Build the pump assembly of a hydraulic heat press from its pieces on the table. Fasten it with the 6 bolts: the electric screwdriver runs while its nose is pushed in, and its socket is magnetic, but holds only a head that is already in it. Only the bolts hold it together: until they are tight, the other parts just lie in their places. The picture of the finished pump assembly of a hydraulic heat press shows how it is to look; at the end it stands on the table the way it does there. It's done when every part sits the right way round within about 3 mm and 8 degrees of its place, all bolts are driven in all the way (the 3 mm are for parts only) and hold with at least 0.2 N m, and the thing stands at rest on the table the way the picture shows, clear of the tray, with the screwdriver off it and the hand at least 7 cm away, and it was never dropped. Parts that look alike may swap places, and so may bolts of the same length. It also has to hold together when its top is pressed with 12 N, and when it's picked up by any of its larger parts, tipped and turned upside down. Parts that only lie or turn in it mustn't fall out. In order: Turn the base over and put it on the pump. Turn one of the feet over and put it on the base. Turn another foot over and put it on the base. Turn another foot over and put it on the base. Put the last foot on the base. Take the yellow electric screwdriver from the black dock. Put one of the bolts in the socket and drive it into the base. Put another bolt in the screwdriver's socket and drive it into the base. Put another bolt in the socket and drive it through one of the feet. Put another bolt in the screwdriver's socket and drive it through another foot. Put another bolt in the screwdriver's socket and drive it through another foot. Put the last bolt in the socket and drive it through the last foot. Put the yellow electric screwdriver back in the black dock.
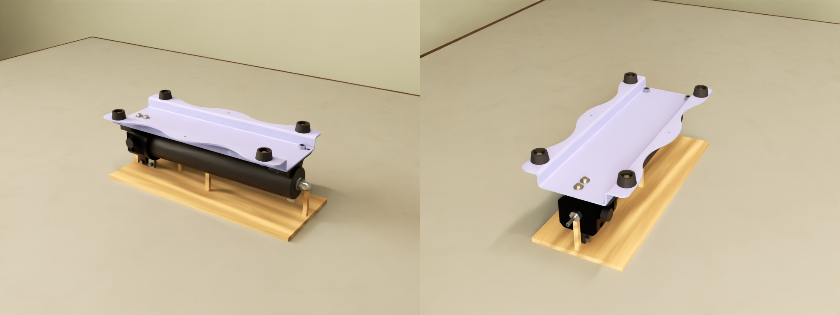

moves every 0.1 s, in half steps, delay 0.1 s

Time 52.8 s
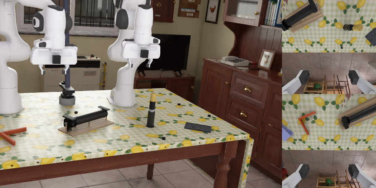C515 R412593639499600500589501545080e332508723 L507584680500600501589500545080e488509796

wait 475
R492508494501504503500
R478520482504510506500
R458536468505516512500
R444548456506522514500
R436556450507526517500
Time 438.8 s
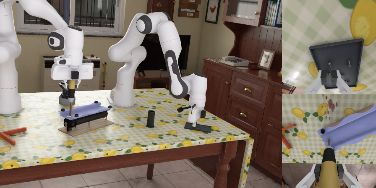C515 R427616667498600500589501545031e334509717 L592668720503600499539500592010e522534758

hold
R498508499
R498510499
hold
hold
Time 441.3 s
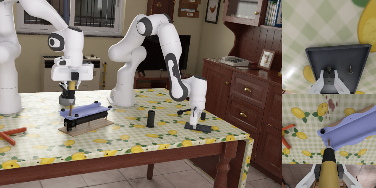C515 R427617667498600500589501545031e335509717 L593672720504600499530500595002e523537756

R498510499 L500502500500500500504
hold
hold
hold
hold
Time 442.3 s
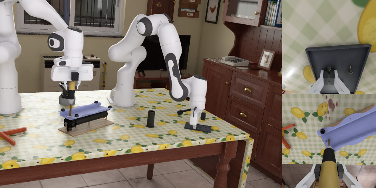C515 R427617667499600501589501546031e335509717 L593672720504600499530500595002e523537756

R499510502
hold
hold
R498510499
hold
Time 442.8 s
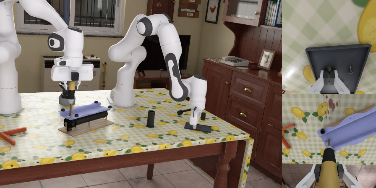C515 R427617667498600500589501546031e335509717 L593672720504600499530500595002e523537756

hold
hold
hold
hold
hold
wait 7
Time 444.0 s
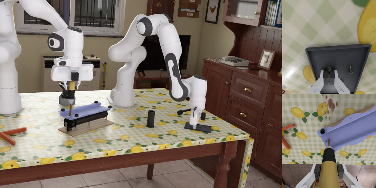C515 R427617667499600500589501545031e335509717 L593672720504600499530500595002e523537756

hold
hold
hold
hold
hold
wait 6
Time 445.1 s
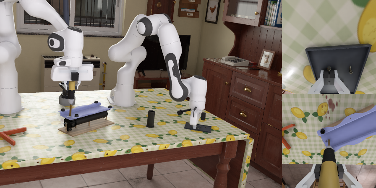C515 R427617667499600500589501545031e335509717 L593672720504600499530500595002e523537756

hold
hold
hold
hold
hold
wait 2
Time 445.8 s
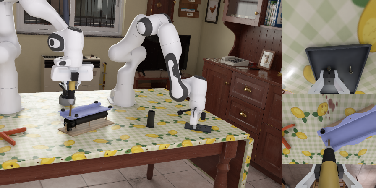C515 R427617667499600500589501545031e335509717 L593672720504600499530500595002e523537756

hold
hold
hold
hold
hold
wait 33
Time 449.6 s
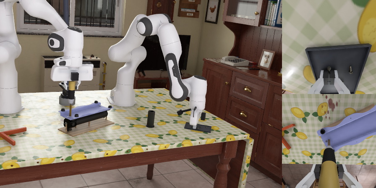C515 R427617667499600500589501545031e335509717 L593672720504600499530500595002e523537756

hold
hold
hold
hold
hold
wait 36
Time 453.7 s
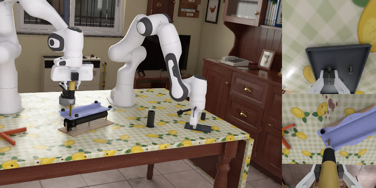C515 R427617667499600500589501545031e335509717 L593672720504600499530500595002e523537756

hold
hold
hold
hold
hold
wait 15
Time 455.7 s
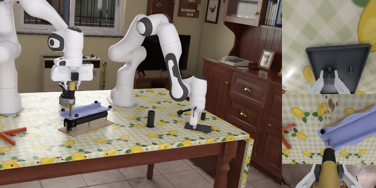C515 R427617667499600500589501545031e335509717 L593672720504600499530500595002e523537756

hold
hold
hold
hold
hold
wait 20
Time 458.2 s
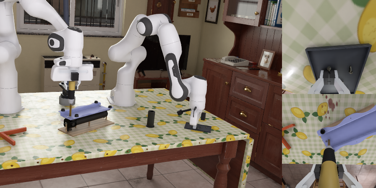C515 R427617667499600500589501545031e335509717 L593672720504600499530500595002e523537756

hold
hold
hold
hold
hold
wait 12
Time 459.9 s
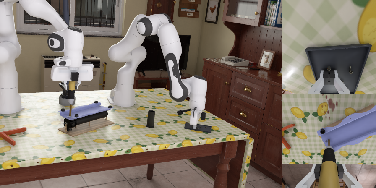C515 R427617667499600500589501545031e335509717 L593672720504600499530500595002e523537756

hold
hold
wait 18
R498506499 L497496501
R497496501 L494482504499498502500
R497484501 L481466511496494509500
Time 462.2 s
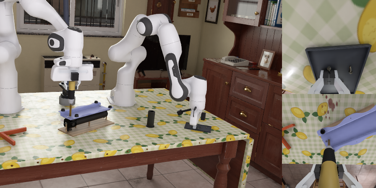C515 R427617667499600500589501545031e335509717 L593672721504600499530500595002e523537756

R497478501 L459458524490488520500
R504470502 L436458535487484530500
R514462507 L419458533486480538500
R530456517 L406460527486480542500
R549446531 L401464520488480543500
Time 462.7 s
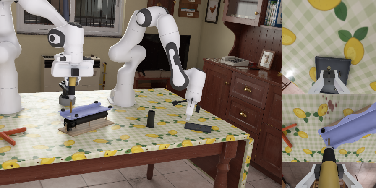C515 R428611668499600500589501545031e332509717 L580662727486598490517513598002e519525768

R566442542 L397466513489480544500
R576446549 L397466509491480545500
R580456551 L395468504493482546500
R581460552 L394472496493484546500
R583464553 L393474491495484547500
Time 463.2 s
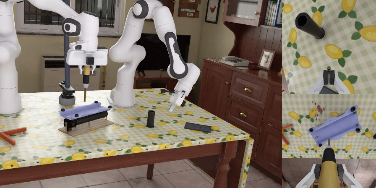C515 R445598679498600500589502545031e338509719 L553653730454585475491524597002e513517781

R586466556501500498500 L393474487496486545500
R586472556 L394474483497486546500
R584472555 L396474479496488547500
R582476555 L399474474498488548500
R584478555 L403472470498490548500
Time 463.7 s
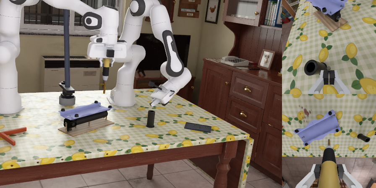C515 R467589693498600500589501545031e354513723 L526646726429560464469519593002e510515784

R584484555 L407470462498492548500
R586490556 L412468456499494547500
R584500551 L425470458502494541500
R576516549 L448476465500496531500
R557528538 L470486476499498520500
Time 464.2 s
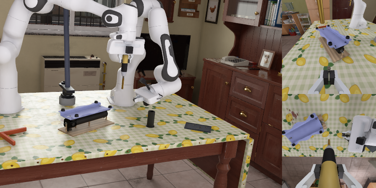C515 R492586709498600500589501545031e375524728 L501637716413526458457502590002e510517778

R530534520 L487494489
R510526503 L496498498500500504500
R501512498 L500500500
hold
hold
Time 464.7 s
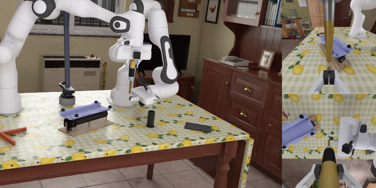C515 R498593713499600500589501545031e379527728 L498636713412520457456499590002e511518776

hold
hold
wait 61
R502504501
R504512502
R504516502
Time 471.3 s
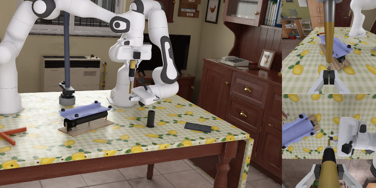C515 R498593713499600500589501545031e379527728 L498636713412520457456499590002e511518776

R504514500
R504506500 L500498500
R502502501
hold
hold
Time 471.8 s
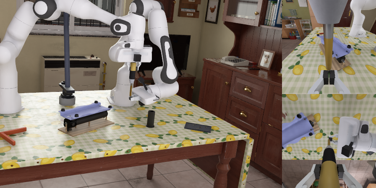C515 R499596714499600500589501545031e380528729 L498636713412520457456499590002e511518776

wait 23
R500496500
R501496498
R501502498
R500510500
R501514503
R500516500
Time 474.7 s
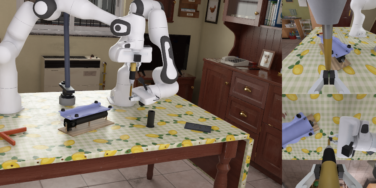C515 R499597713499600500589501545031e380529729 L498636713412520457456499590002e511518776

R500516500
hold
hold
R501510503
hold
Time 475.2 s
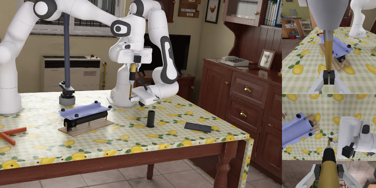C515 R499598713499600500589501545031e381529729 L498636713412520457456499590002e511518776

R498508499
R498502499
R498498499
R500504500
R500508500
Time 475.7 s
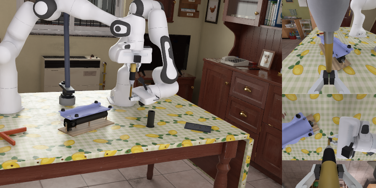C515 R499598714499600500589501545031e381529728 L498636713412520457456499590002e511518776

R500506500
R500498500
hold
hold
hold
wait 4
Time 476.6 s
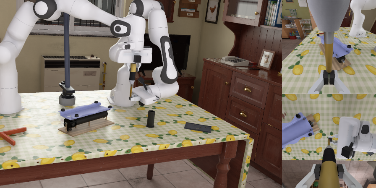C515 R499598714499600500589501545031e381529729 L498636713412520457456499590002e511518776

hold
R500500500500502500500
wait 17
R500496500
R500486500
R500476500
R501468498
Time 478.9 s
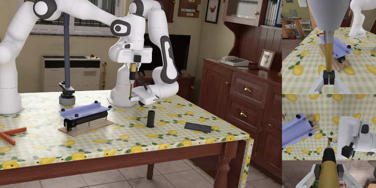C515 R499596714499600500590501544031e381529729 L498636713412520457456500590002e511518776

R501474498
R500486500 L500502500
hold
L500500500
hold
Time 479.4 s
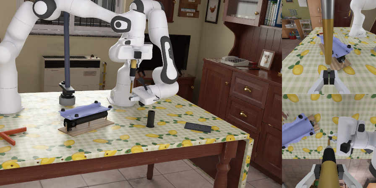C515 R499592713499600500590501544031e380528728 L498636713412520457456499590002e511518776

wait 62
L500500500501500498500
L500500500503500495500
R500506500 L499500502503500495500
R502514501 L499500502503500495500
R502518501
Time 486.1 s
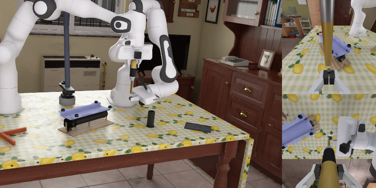C515 R499593713499600500590501544031e380528728 L498636714412523457456499590002e510517777

R500516500
R501510498
R500504500
hold
R500498500
hold
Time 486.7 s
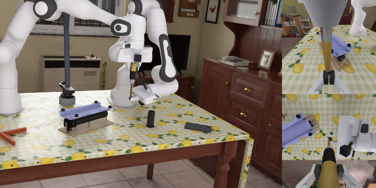C515 R500596713499600500590501544031e381529728 L498636714413524458456499590002e509517778

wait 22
R499500502
R496500503
R496504503
R499508502
R500512500
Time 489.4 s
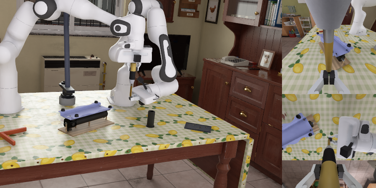C515 R499597714499600500590501544031e380529728 L498636714413524458456499590002e509517778

R498512499e501502507
R498510499
R497510501
hold
R500508500
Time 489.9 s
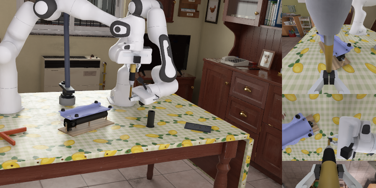C515 R499598714499600500590500544031e380529729 L498636714413524458456499590002e509517778

hold
hold
R500504500
R500498500
hold
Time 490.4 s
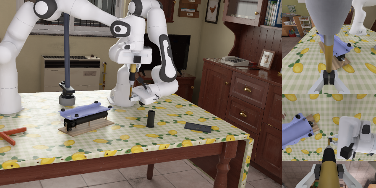C515 R499598714499600500590501544031e381529729 L498636714413524458456499590002e509517778

R500508500
R500508500
R500502500
R498498499
hold
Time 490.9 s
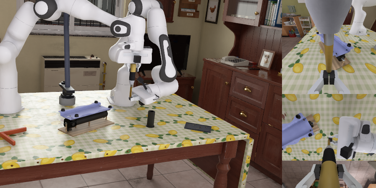C515 R499598714499600500590501544031e381529729 L498636714413524458456499590002e509517778

hold
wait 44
L500500500500500500514
L500500500500500500508
hold
hold
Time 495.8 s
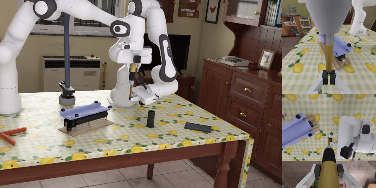C515 R499598714499600500590501544031e381529729 L498636713413524458456499590012e509517778

hold
L500500500500500500497
hold
L500500500500500500495
L500500500500500500503
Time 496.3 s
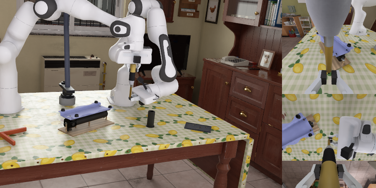C515 R499598714499600500590501544031e381529729 L498636714413524458456499590007e509517778

hold
R500492500 L507498504
R500478500 L520494510
R492466494 L533492514502500496500
R473462482 L543494517505500494500
